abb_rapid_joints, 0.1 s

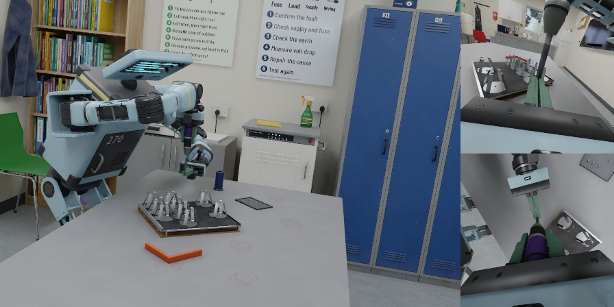R joints 129 -3 -79 94 -79 100 -6, 379 97 268, 0 0 -100, 97 25 0, 33. L joints 51 64 -59 124 -8 22 -124, 377 104 122, 25 -97 1, -97 -25 0, 2. Torso joints 383. Base. Camera 1483 -1687 649, -44 88 -20, 88 47 11
T_ROB_R: MoveAbsJ [128.8,-2.7,-78.9,93.6,-78.8,99.9,-6.1], vmax, fine, tool0;
T_ROB_R: g_MoveTo 33.0;
T_ROB_L: MoveAbsJ [50.5,64.1,-59.5,124.5,-8.3,22.0,-124.4], vmax, fine, tool0;
T_ROB_L: g_MoveTo 1.6;
Set_torso [383.3];
Set_base [0.0,0.0,0.0];

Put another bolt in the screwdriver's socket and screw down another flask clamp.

T_ROB_R: MoveAbsJ [128.8,-2.6,-78.9,93.9,-78.9,99.6,-5.9], vmax, fine, tool0;
T_ROB_R: g_MoveTo 0.0;
T_ROB_L: MoveAbsJ [50.6,64.1,-59.4,124.5,-8.2,22.1,-124.4], vmax, fine, tool0;
T_ROB_L: g_MoveTo 0.0;
